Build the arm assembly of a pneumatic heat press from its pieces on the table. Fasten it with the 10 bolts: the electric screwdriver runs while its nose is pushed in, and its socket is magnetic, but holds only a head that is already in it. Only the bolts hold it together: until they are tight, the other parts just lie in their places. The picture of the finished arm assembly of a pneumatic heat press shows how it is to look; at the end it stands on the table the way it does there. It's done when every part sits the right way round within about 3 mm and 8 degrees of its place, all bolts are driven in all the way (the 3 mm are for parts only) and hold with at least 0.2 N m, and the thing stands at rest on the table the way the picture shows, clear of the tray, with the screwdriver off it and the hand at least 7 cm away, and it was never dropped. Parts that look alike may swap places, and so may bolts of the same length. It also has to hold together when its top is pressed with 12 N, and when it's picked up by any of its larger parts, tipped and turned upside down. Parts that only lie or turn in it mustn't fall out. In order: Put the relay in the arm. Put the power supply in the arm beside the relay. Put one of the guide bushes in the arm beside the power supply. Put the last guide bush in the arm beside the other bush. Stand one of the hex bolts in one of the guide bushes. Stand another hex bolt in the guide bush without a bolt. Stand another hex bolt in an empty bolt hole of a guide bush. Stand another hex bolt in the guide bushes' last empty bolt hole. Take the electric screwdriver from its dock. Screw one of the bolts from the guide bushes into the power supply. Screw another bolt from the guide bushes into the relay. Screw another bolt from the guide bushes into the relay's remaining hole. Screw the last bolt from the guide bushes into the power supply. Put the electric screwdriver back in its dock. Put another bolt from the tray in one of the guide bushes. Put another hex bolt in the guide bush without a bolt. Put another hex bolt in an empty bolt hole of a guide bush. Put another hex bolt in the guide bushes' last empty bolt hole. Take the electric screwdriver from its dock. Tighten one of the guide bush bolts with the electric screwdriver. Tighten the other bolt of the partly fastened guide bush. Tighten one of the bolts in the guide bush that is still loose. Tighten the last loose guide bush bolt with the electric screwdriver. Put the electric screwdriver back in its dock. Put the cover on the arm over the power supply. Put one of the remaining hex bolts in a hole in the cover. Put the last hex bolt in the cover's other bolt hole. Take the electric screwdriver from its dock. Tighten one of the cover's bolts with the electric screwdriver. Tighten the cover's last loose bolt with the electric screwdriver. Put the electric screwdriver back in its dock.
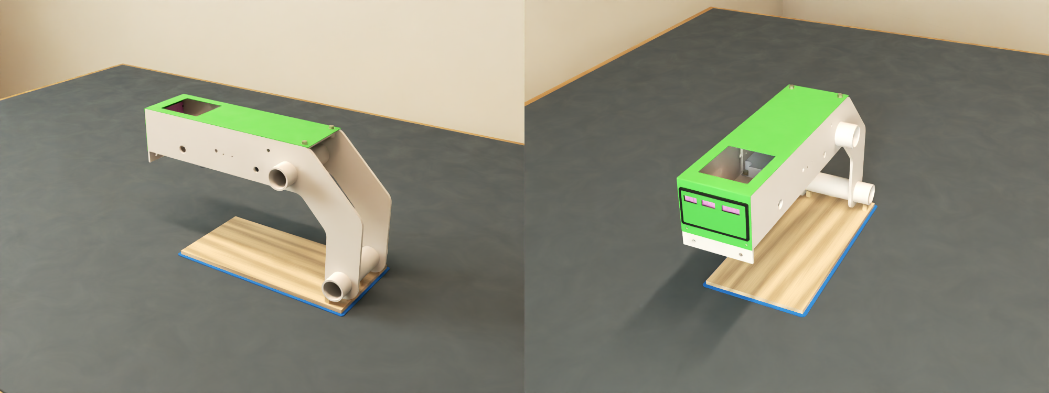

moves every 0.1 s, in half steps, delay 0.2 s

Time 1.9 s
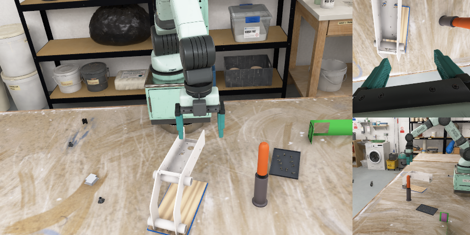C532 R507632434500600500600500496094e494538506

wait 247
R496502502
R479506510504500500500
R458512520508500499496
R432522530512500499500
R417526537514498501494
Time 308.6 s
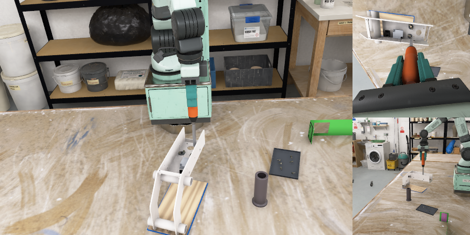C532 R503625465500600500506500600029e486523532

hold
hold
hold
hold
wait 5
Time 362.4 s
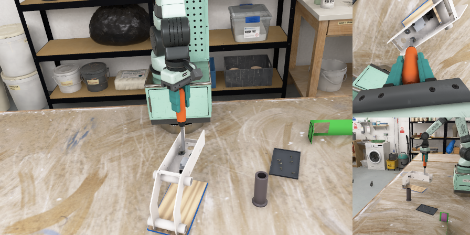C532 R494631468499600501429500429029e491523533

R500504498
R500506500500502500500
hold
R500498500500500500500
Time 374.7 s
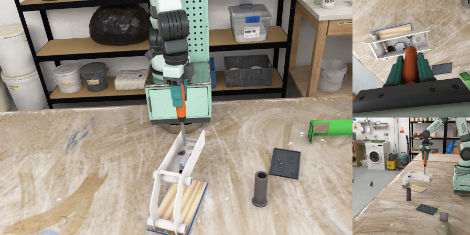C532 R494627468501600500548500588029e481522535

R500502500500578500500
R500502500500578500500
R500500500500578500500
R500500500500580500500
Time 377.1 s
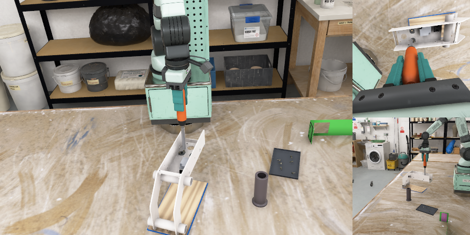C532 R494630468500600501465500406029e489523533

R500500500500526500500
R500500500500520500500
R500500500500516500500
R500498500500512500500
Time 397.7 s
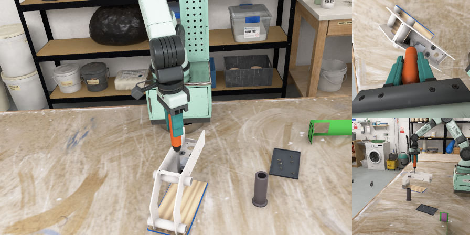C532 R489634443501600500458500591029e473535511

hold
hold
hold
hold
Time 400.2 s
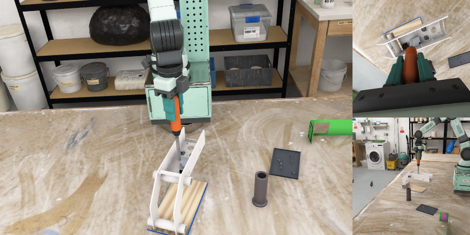C532 R490627452501600500559500581029e480527523

R501498510500538500500
R501498510500538500500
R501498512500536500500
R499498512500536500500
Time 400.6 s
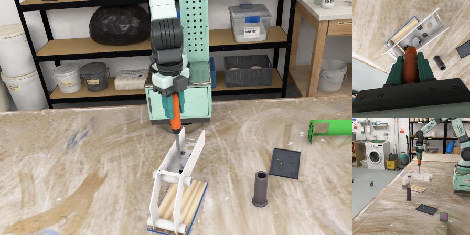C532 R490627455501600500579500561029e482526525

R499500512500538500500
R501500512500538500500
R501498512500538500500
R501498512500538500500
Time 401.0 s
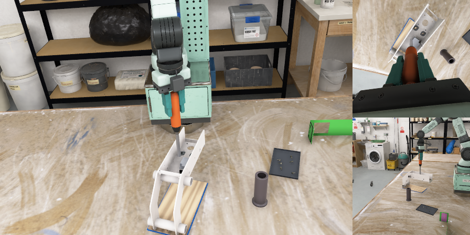C532 R490627457500600499593500537029e483525527

R501498512500538500500
R501498512500538500500
R499498512500536500500
R499498512500538500500
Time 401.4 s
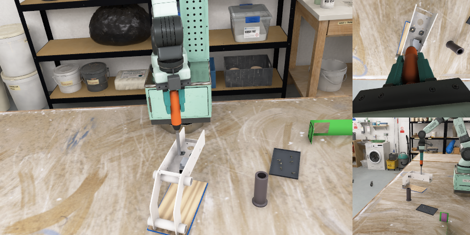C532 R490627460500600499600500510029e484524529

R501498512502536500500
R501498512502536500500
R501498512500538500500
R499498512498538500500
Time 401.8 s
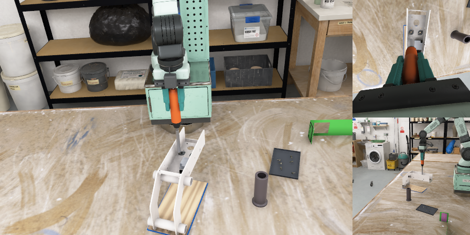C532 R490627462500600500598500482029e485524531

R499498512500538500500
R501500512500536500500
R501502512500536500500
R501506510500530500500
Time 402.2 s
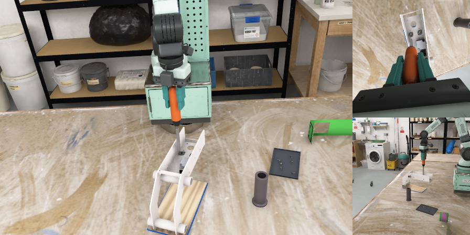C532 R490627465500600499589500455029e486523533

R501510506500518500500
R500510502
R500508500
hold
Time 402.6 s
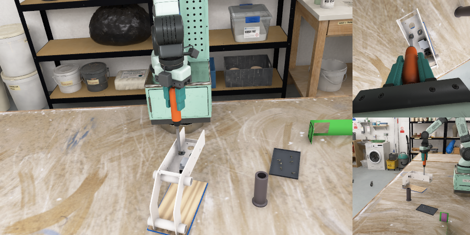C532 R490629466500600499582500442029e487523533

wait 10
R500500500
R500500502
R499500506
R500500504
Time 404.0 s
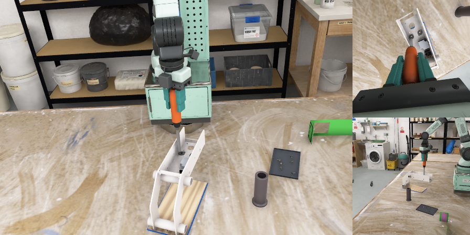C532 R490630466500600499582500443029e487523533

R500502502
R500504500
R500504500
R500504500
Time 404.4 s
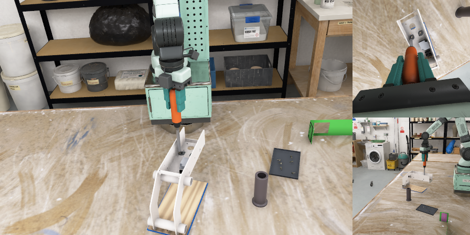C532 R490630467500600499582500443029e487523533

R500504500
R500504500
R500504500
R500498500
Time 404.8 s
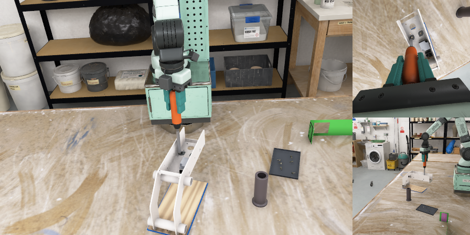C532 R490632467500600500582500443029e487523532

hold
hold
hold
hold
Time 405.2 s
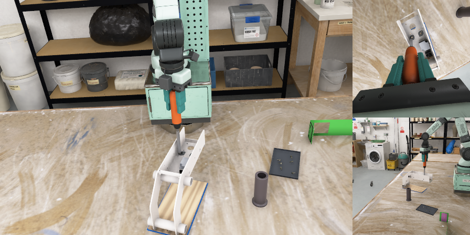C532 R490632467500600499582500443029e487523532

hold
hold
R502500498
R504500498
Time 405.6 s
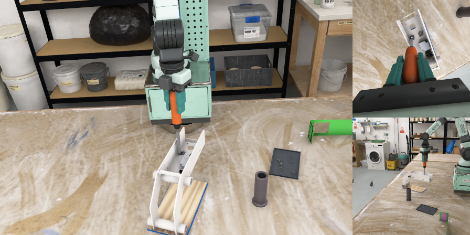C532 R490632467500600499582500443029e487523532

R502502502
hold
R498500504
R498502502
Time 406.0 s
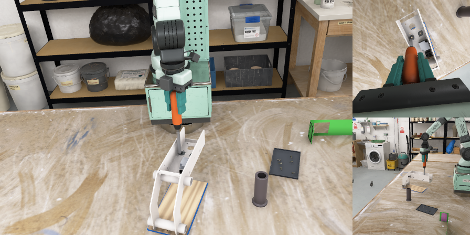C532 R490632467499600499582500443029e487523532

R496502500
hold
R498502498
R500500496
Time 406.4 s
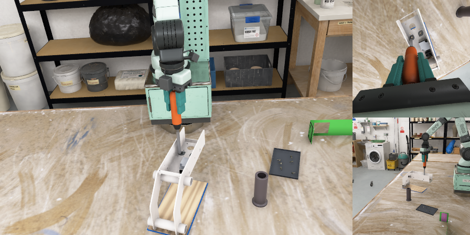C532 R490632467500600499582499443029e486523532

R502500496
R504500498
R504500500
R502500502
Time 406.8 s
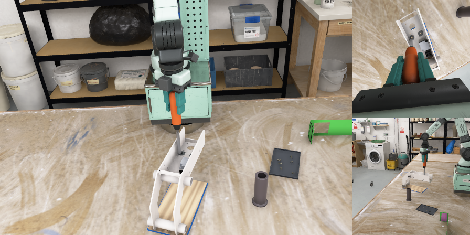C532 R490632467500600500582500443029e487524531

R500500502
R498500502500492498500
R498500500500458498500
R500500500500424500500
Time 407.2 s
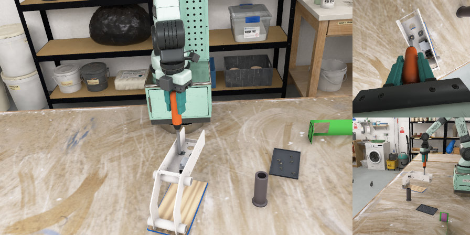C532 R490632467499600499582500443029e487523532

R502500500500410502500
R500502500500406500500
R500502500502406500500
R500502500500408500500
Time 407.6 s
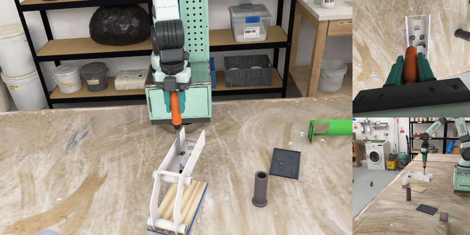C532 R490632467499600499600501495029e485523532

R500500500500418500500
R500500500500454500500
R502500500500484500500
hold
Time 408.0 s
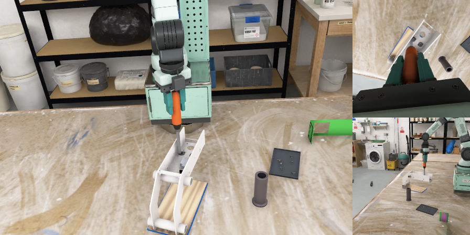C532 R490632467500600499585501553029e483523532

hold
hold
R500490500
R500478502
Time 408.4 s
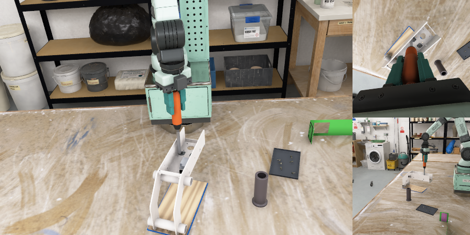C532 R490632467499600499583501556029e483523532

R500466500
R500462500
R500472500
R500488500
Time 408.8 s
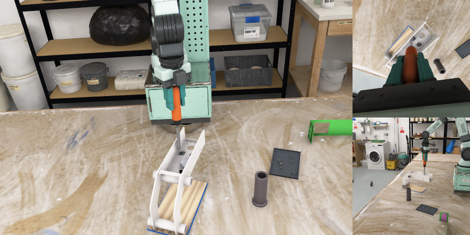C532 R490626467500600499583501556029e483522535

hold
hold
hold
hold
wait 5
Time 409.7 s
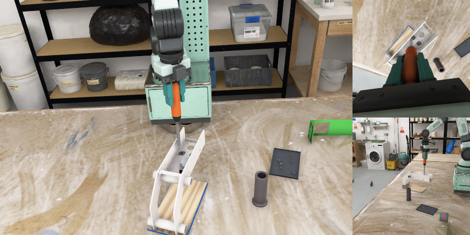C532 R490625467500600499583501555029e483522536

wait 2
R499500488
R499502468
R499504446
R500504430500500498500
